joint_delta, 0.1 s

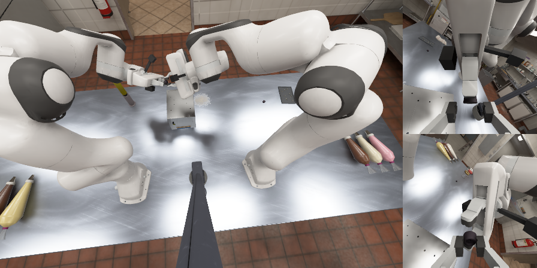R joints 37 -3 6 136 105 45 4, 420 94 331, 0 94 -34, 70 24 67, 17. L joints -30 -1 35 141 74 98 -101, 419 120 322, -38 -92 -8, -71 24 66, 36. Camera -102 -6 889, 39 -4 -92, -11 -99 0

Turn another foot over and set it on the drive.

R497492498507492503505494 L492504490501482507496500
